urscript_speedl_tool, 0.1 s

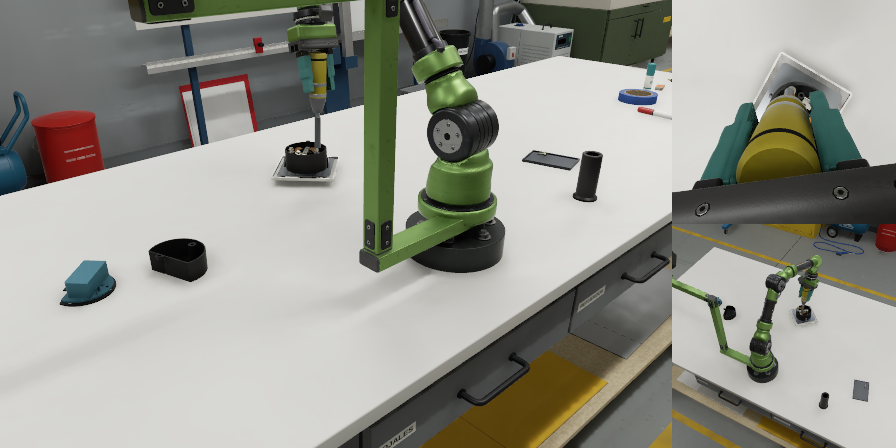R -41 299 1267, 11 95 -28, -83 -7 -56, 42. Camera 1269, -1 44 90, 100 2 0

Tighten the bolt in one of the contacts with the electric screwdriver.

speedl(in_tool([0.000, 0.000, 0.000, 0.00, 0.00, 0.00]), a=5)
rq_move(169)
